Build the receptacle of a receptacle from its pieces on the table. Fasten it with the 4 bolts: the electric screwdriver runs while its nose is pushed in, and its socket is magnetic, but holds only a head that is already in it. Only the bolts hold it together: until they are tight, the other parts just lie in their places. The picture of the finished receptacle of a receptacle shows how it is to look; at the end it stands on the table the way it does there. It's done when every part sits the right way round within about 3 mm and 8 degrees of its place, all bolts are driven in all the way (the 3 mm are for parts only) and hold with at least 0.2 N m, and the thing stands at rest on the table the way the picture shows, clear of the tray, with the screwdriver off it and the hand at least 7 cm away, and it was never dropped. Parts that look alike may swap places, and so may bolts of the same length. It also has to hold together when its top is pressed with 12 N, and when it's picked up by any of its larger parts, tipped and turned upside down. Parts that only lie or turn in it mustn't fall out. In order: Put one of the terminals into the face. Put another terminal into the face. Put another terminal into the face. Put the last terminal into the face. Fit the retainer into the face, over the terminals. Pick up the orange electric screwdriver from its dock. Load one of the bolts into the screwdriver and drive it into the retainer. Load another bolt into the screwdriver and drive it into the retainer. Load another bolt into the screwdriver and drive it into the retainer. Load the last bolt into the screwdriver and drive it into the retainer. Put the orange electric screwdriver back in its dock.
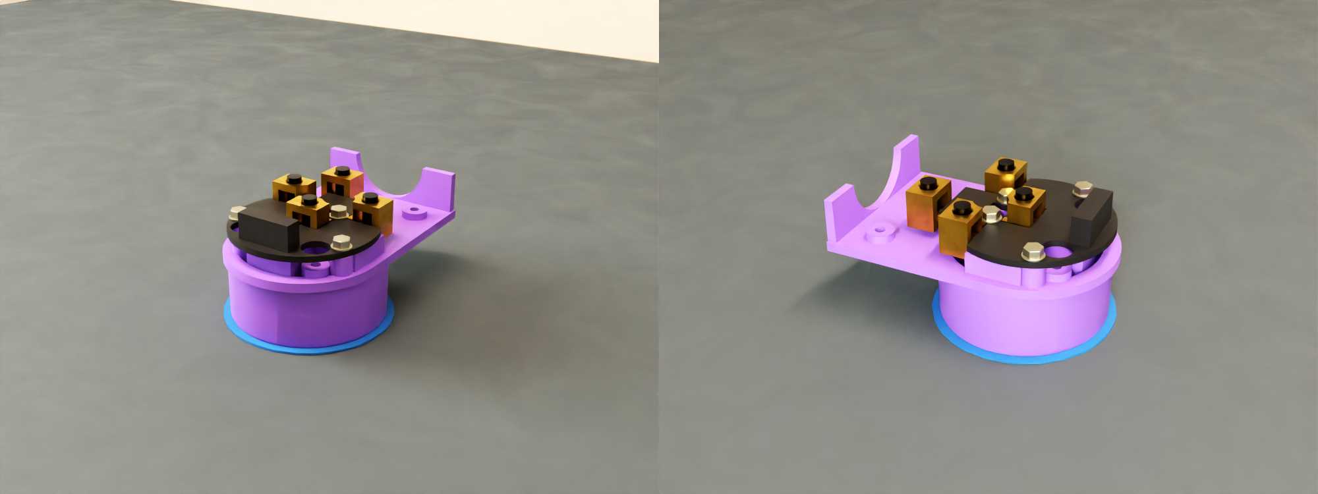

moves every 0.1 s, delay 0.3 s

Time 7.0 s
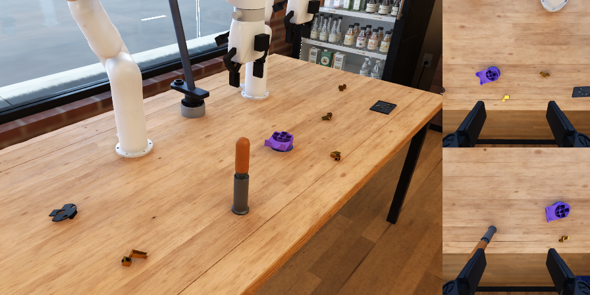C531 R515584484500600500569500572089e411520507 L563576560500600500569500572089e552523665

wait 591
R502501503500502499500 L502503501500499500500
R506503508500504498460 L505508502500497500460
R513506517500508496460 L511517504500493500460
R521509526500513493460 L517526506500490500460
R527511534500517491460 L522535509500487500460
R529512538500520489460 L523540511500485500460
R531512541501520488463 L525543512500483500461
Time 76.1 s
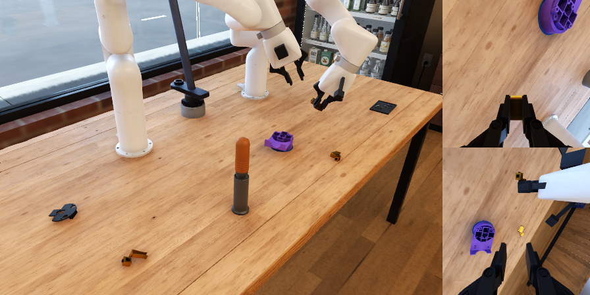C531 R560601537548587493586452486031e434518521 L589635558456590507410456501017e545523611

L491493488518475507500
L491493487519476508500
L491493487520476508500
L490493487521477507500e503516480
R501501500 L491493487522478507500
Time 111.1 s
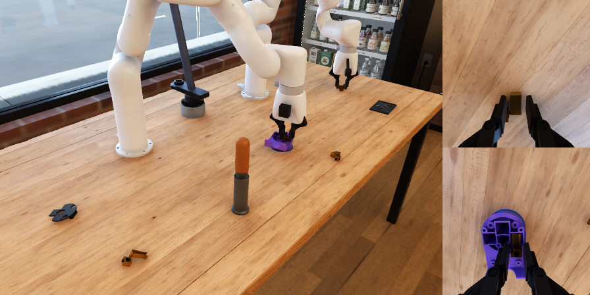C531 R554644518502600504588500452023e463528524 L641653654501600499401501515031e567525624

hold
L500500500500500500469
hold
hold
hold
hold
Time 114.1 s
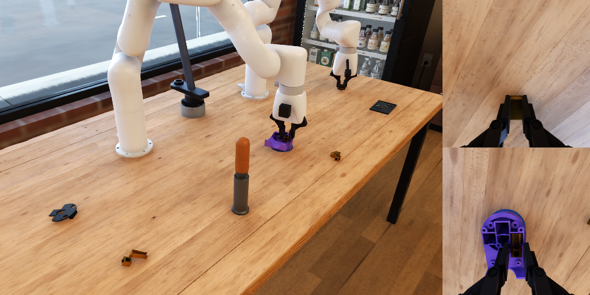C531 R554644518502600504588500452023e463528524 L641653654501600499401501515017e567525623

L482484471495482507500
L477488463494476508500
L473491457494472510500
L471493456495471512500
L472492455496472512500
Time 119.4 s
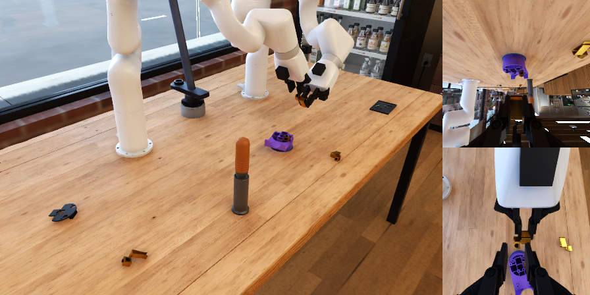C531 R563612540533588534572500431027e445520522 L572625543444559442572500431017e547518632

R503508503
R502503501
hold
R500501501500500500473
hold
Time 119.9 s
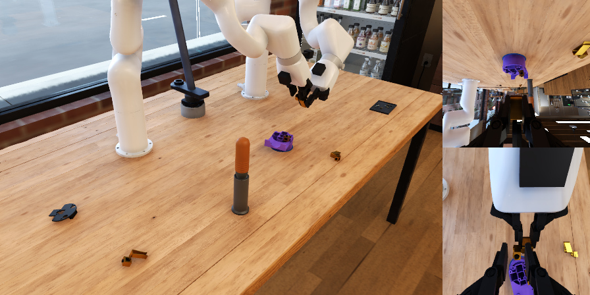C531 R565617543533587536572501431027e449522523 L572625543444559442572500431017e547518632

hold
hold
hold
hold
L500500500
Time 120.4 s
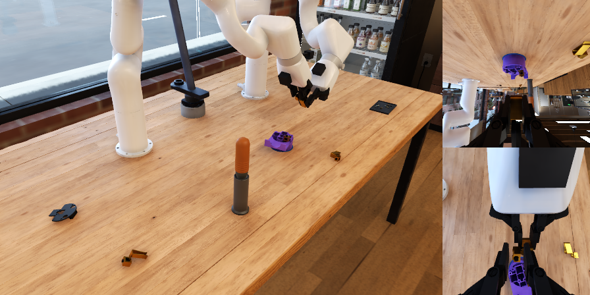C531 R565617543533587536572501431019e450522523 L572625543444559442572500431017e547518632

hold
hold
hold
hold
hold
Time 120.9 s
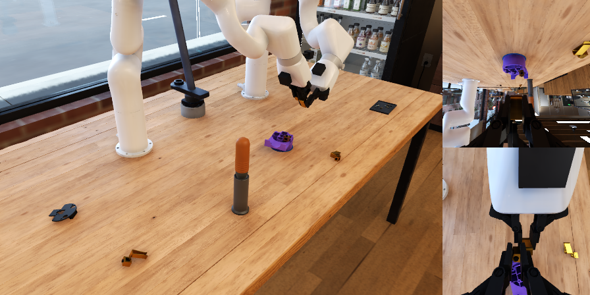C531 R565617543533587536572501431012e450522523 L572625543444559442572500431017e547518632

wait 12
L500500500500500500516
hold
hold
hold
hold
hold
hold
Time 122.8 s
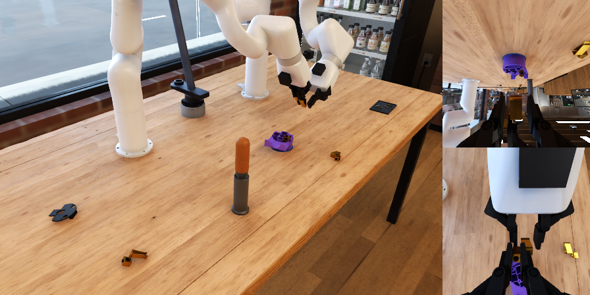C531 R565617543533587536572501431012e450522523 L572625543444559442572500431033e547518632

L503497503
L506494506
R499498499499500500500 L513491509502499498500
R497497497498498500500 L517490509504500496503
R496496495496494499500 L525494500508500492503
R494498493494489498500 L528503488514501488503
R493500492490482497500 L529511476519501483495
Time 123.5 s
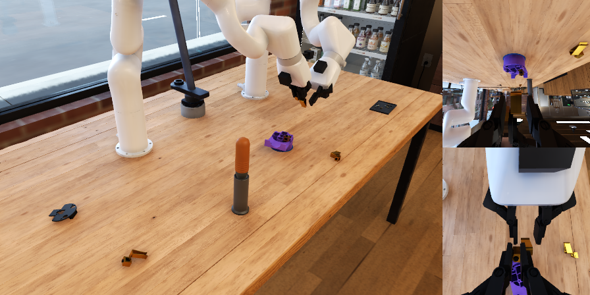C531 R565617543533587536572501431012e450522523 L574623546445560442572500431033e547518635

R492502491487476497500 L531516468522500479500
R492505490486474497500 L531517464523500477500e495511449
R492506490487473497500 L532516464523500477500
R492507490487472498500 L531514465522500478500
R492506491487472499500 L528514470520500481500
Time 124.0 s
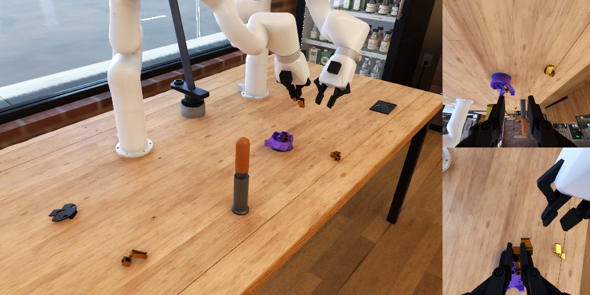C531 R562616539528591530587489453012e448521522 L590625539463584461573501431032e547519625

R492505491488472499500 L520511478515501485500
R492506490489472500500 L514509485510501490500
R492506490489471500500 L508504492505500494500
R493506490490471501500 L503502497
R493506491490471502500
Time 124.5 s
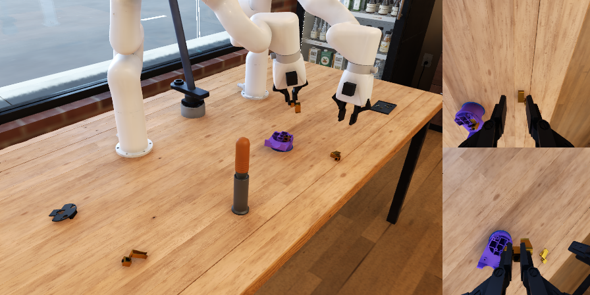C531 R557619534519596520598480505012e448521522 L604632523495600495572500431031e543529599

R492507490491471502500e504502503
R492506491492471503500
R492506490492471504500
R493508492493474503500
R494511494495478503500
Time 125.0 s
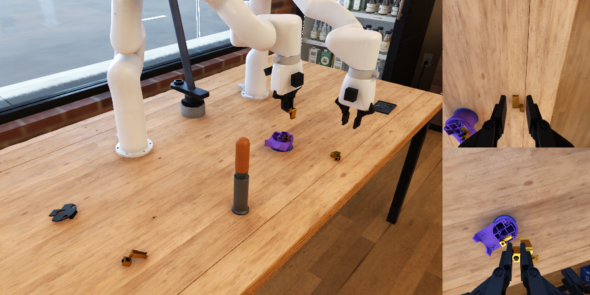C531 R553623529509599510581487558012e450522522 L606634521500600500572500431031e542532596

R496515496497486503500
R498517496498492502500
R499514498499497500500
R500510499
hold
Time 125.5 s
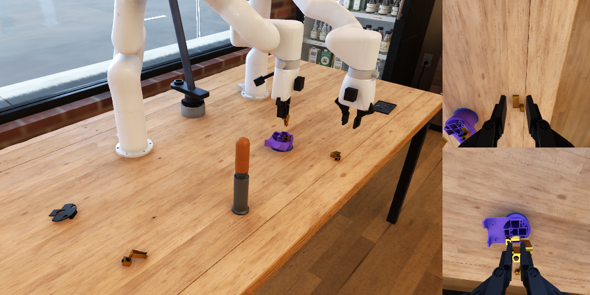C531 R550628525500600501550499587012e453523522 L606634521500600500572500431031e542532596

R500501500
hold
hold
hold
hold
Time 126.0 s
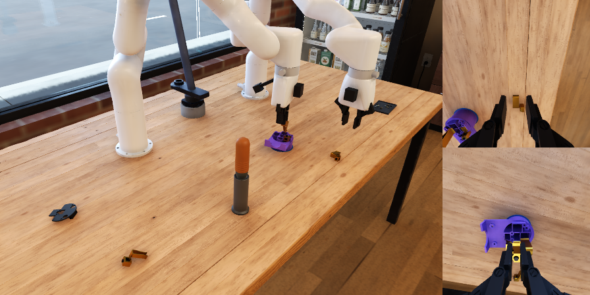C531 R550633524500600500547500588012e455524522 L606634521500600500572500431031e542532596

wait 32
R500501501501499501500
R500502501
R500503501501500502500
R500502501501500502500
R499503501
R499503501
R500504501
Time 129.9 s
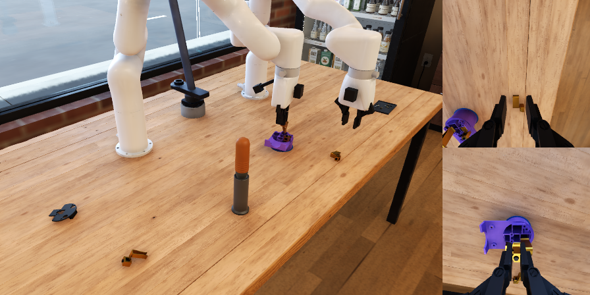C531 R550633525499600501547499588012e456524522 L606634521500600500572500431031e542532596

R501504500
R500505500
R500505500
R500506500
R500506500
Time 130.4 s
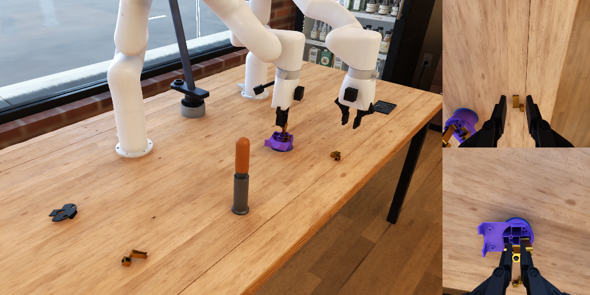C531 R550635525497600502547500588012e457525522 L606634521500600500572500431031e542532596

R500505500
R500506500
R500506500
R500505500
R500504500
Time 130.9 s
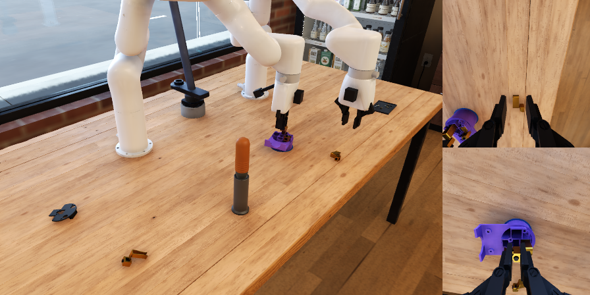C531 R550638525497600502547500588012e458526522 L606634521500600500572500431031e542532596

R500505500
R499506500
R500506500
R500505500
R500505500
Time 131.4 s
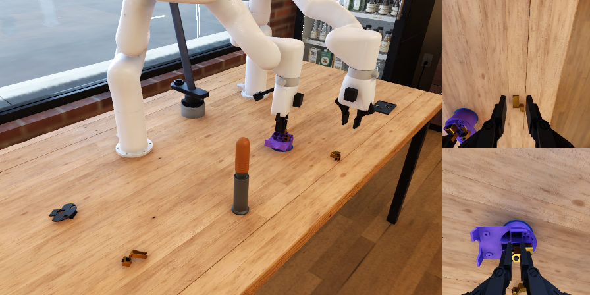C531 R550641525497600502547500588012e460526522 L606634521500600500572500431031e542532596

R500504500
R500505500
R500503500
hold
R500500500
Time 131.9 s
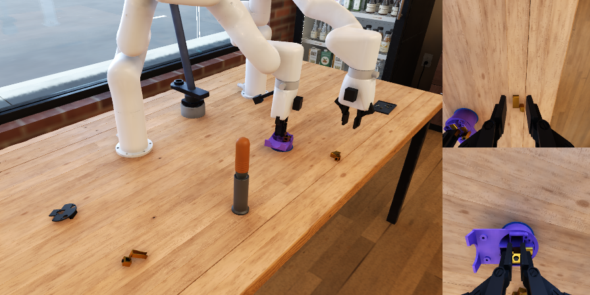C531 R550644525497600502547500588012e461527522 L606634521500600500572500431031e542532596

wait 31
R500500500500500500514
R499500500500500500507
hold
hold
hold
hold
hold
hold
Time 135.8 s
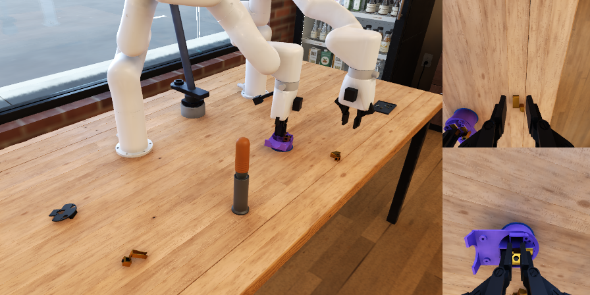C531 R550644525497600502547500588012e461527522 L606634521500600500572500431031e542532596

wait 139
R500499500 L499500499
R501495500 L497502497
R501488500 L494505493
R501478500500500499500 L488510487
R499470502499498496508 L484512483
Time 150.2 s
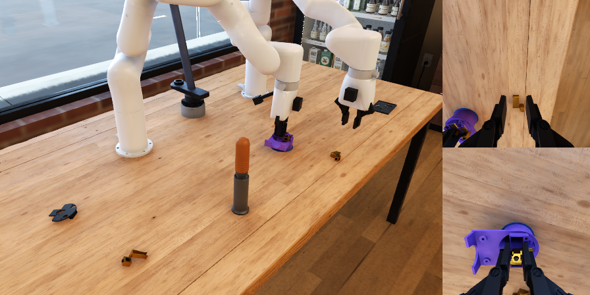C531 R549644525497600502547500588019e461527522 L606634521500600500572500431031e542532596

R496463504498495493500 L481513481
R492458507498493489500 L483512482
R490453508496491485500 L487508486
R489452510495489483500 L492505491
R489452511494488482500
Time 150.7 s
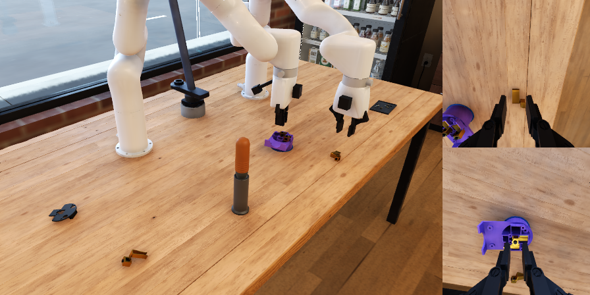C531 R549632526503600501544498590019e453523522 L600638514500600500572500431031e541535592

R490453509494489482500
R491457510494490484500
R492463509494492487500
R495473505495495490500
R497485503497497494500
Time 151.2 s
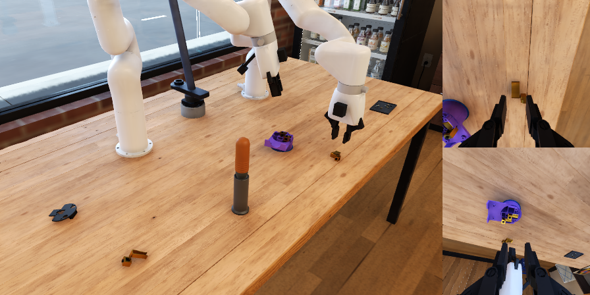C531 R544607531534594495525496597027e424517521 L596641510500600500572500431031e540537589

R498494501
hold
R500500500500500500500
hold
hold
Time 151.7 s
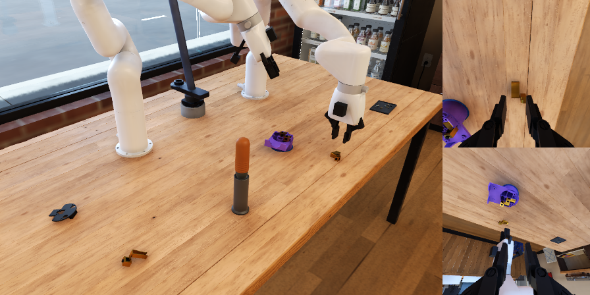C531 R541595533548587492516500599027e411518520 L596641510500600500572500431031e540537589

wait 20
L499504500
L498510500
L497520500500500500500
L498525499499500500500
L498525499
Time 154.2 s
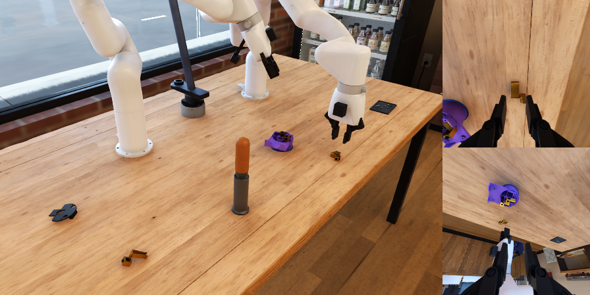C531 R541595533548587492516500599027e411518520 L596642510500600500572500431031e540537589

L499520499
L499514499
L499510500
L501505501
hold
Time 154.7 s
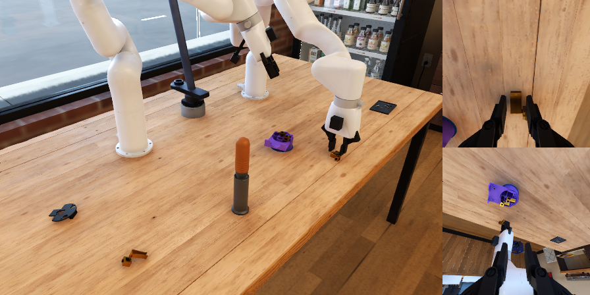C531 R541595533548587492516500599027e411518520 L595653509500600499572499431031e540541585

hold
L500499500500500500469
hold
hold
hold
hold
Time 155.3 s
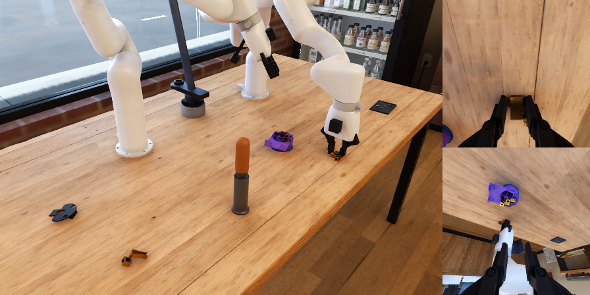C531 R541595533548587492516500599027e411518520 L595655509500600499572499431031e541542584

hold
hold
hold
hold
hold
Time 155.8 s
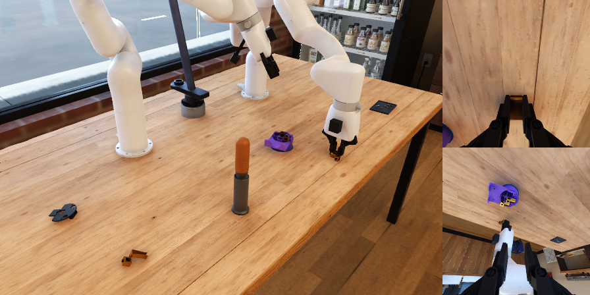C531 R541595533548587492516500599027e411518520 L595655509500600499572499431017e540542584

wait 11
L500498500
L501494500
L501488501
L499480502500501501500
L496475504500504503500
L492474509500508508500
L488479517501513513500
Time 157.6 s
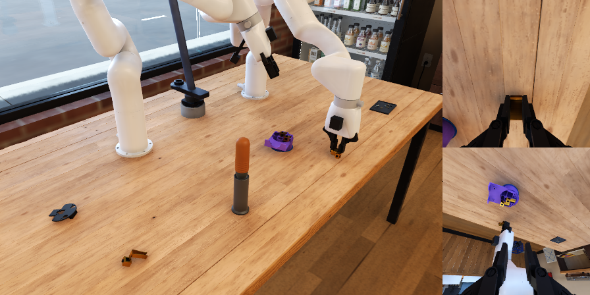C531 R541595533548587492516500599027e411518520 L595652510500600499572499431017e540541585

L484482524501517518500
L480484528500521522500
L478484530498521524500
R502501501 L478483530496521524500
R505504504 L477483531494521525500
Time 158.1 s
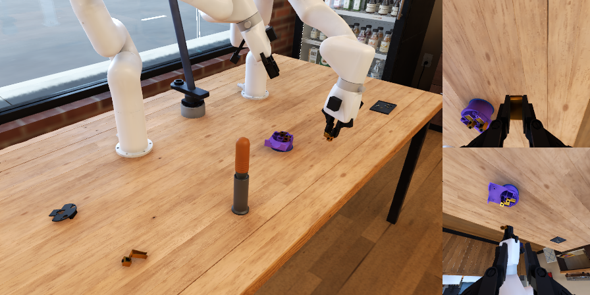C531 R541595533548587492516500599027e411518520 L589640518480598502554513417017e544534593

R510508509 L478484531492520525500
R516514515 L478484531491519526500
R522519519 L479484529490518525500
R525524519 L479486527490516524500e510503500
R523526515 L482488522491513520500
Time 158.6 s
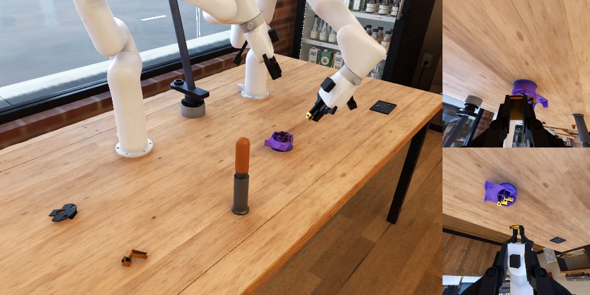C531 R544597536548587492516500599027e414518521 L578632534443582507513517402017e552530600

R517526508 L488492516493508515500
R513521502500499499500 L493495510496505509500
R509515499 L497498505498502505500
R505509499
hold
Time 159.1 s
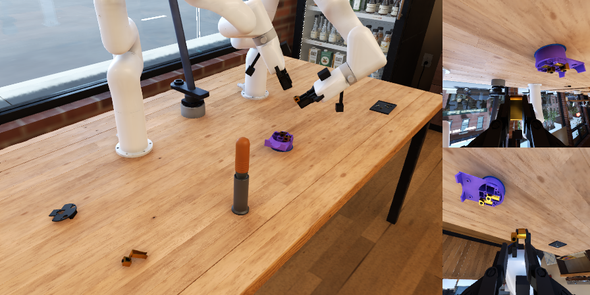C531 R555609543548587492516500599027e433518523 L569625545421560511487501401017e557530602

hold
hold
R500500500
hold
hold
hold
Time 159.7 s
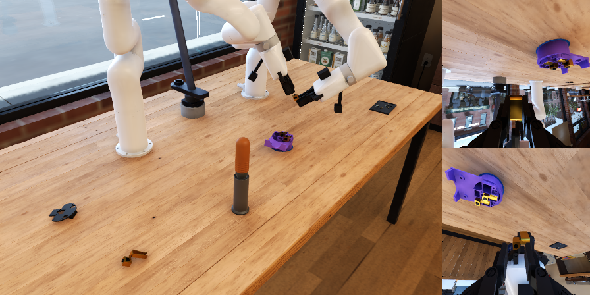C531 R557613543549587493515500599027e437519523 L569625546420558511486499401017e558531602

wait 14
R501501500
R502504500
R504508499500499500500
R506511498
R506512498
R505509499
R504506499
hold
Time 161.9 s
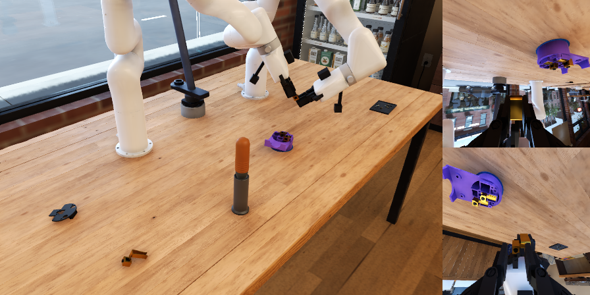C531 R559616542549587493514500599027e440519523 L569625546420558511486499401017e558531602

hold
R500500501499499500473
hold
R500500500500500500500
hold
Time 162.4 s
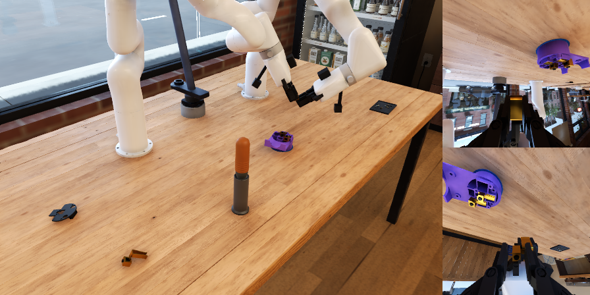C531 R560618542549587493514500599027e443520523 L569625546420558511486499401017e558531602

hold
hold
hold
hold
hold
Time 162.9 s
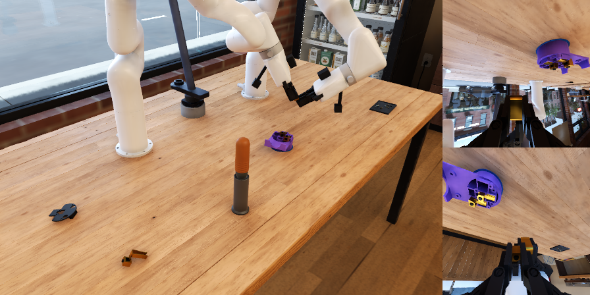C531 R560619542549587493514501599012e443520523 L569625546420558511486499401017e558531602

hold
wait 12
L500500500500500500515
hold
hold
hold
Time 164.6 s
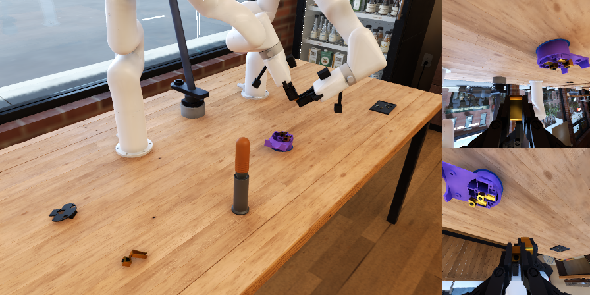C531 R560619542549587493514501599012e443520523 L569625546420558511486499401017e558531602

hold
hold
hold
L503498500
L508495499
R498499500 L514489495500500499500
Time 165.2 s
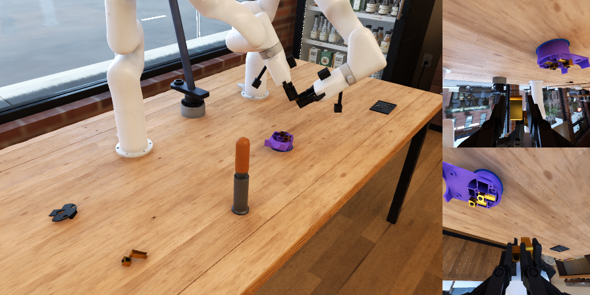C531 R560619542549587493514501599012e443520523 L569625546420558511486499401032e558531602

R496497499501501501500 L517484490500501498503
R491498493503504505500 L514479480500501496503
R485502485505508511500 L507479471499500494503
R478508476507512518500 L498477461498500491495
R475513471508515523500 L493477456498500489500
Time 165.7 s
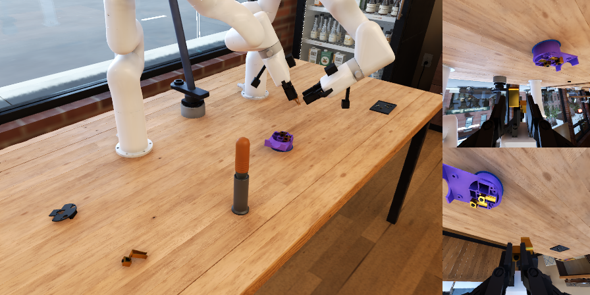C531 R559618542548588493515500599012e442520523 L575620543421560512485499401036e559532601

R474518469507516524500 L490477452498500489500
R476519472506515522500 L490479452499500489500
R483519479504511517500 L491479452499500489500
R490521485502507511500 L488478450498500488500
R494519494501503506500 L491481455498500489500
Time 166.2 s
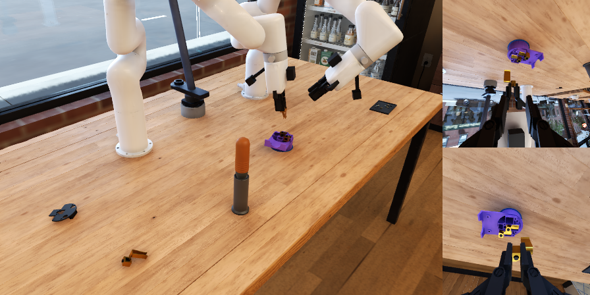C531 R547624529514599497538497592012e442520521 L573608521432573510485499401030e557533598

R498513497 L491482458498500490500
R500506499 L493486468498500492500
L494490477499500495500
L497495488500500497500
hold
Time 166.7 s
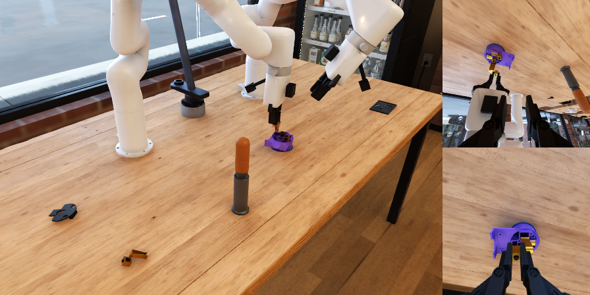C531 R543632523500600500547500588012e449522520 L568597498448585508485500401030e555541588

L501499499499500500500
hold
hold
hold
hold
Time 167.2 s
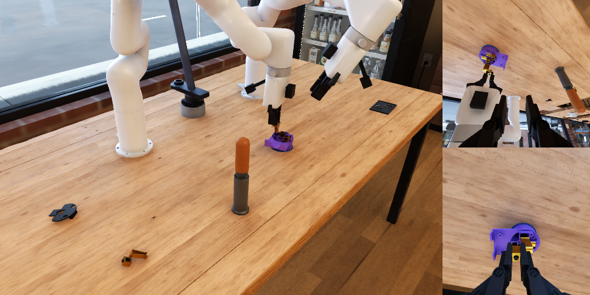C531 R543633524500600500547500588012e450522520 L567595493451587507485500401030e555545584

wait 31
R501502499
R501504499
R500505499
R500503500500501499500
R500503501
R500504501
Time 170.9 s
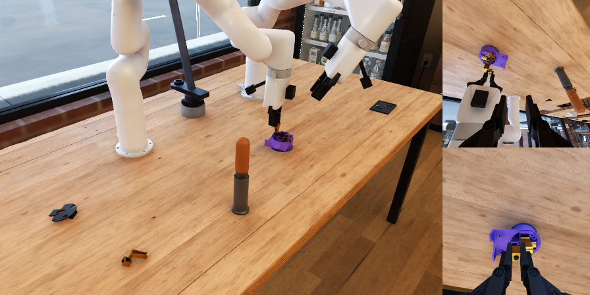C531 R543634523500600500547500588012e450522519 L567596493451587507485500401030e555545584

R500504501
R499505500
R500505500
R500505499
R500505500
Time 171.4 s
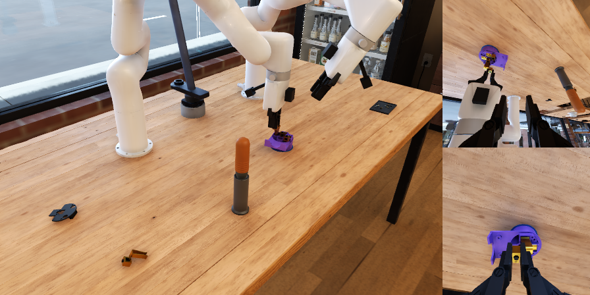C531 R543636524500600500547500588012e451522519 L567596493451587507485500401030e555545584

R500505500
R499506501
R500505500
R500505500
R499505499
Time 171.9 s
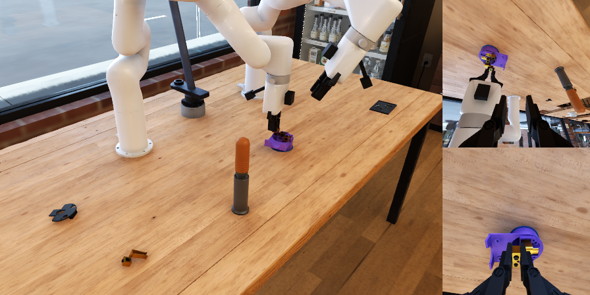C531 R543639523500600500547500588012e453523519 L567596493451587507485500401030e555545584

R499505499
R500506500
R500505500
R500505500
R501503500
